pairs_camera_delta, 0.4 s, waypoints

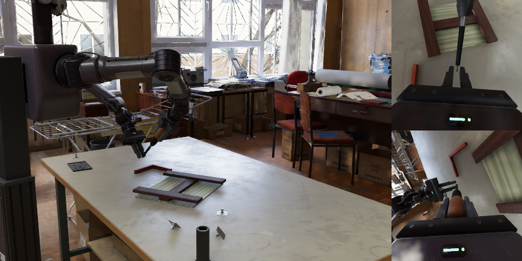R -162 21 1901, -49 58 65, 36 82 -45, 35. L -256 116 2022, 44 85 -28, -72 15 -68, 15. Base. Camera 651, 0 -98 -21

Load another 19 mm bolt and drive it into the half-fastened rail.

R: position x=+11 y=-2 z=+2 rotation rx=-4.4 ry=+3.9 rz=+1.5 grip=-35 | L: position x=-5 y=-2 z=+4 rotation rx=+0.0 ry=+0.0 rz=-0.1
